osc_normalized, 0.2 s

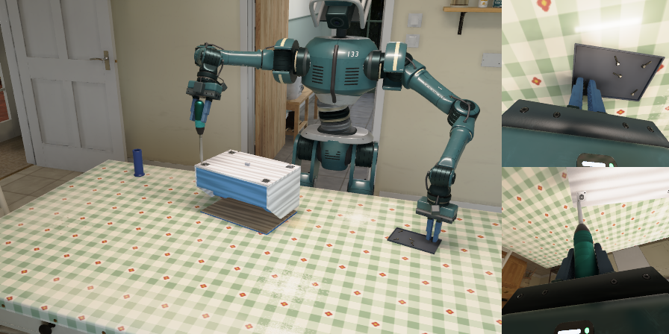R 527 -385 356, 43 -7 -90, 13 99 -1, 34. L 485 398 25, 0 0 -100, -35 -94 0, 10. Base. Camera 1869 270 757, -88 -31 -36, -33 94 0

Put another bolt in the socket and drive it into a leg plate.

[0.004, -0.003, -0.005, 0.011, -0.008, -0.001, 0.98, 0.000, 0.000, 0.000, 0.000, 0.000, 0.000, 0.82, 0.000, 0.000, 0.000]
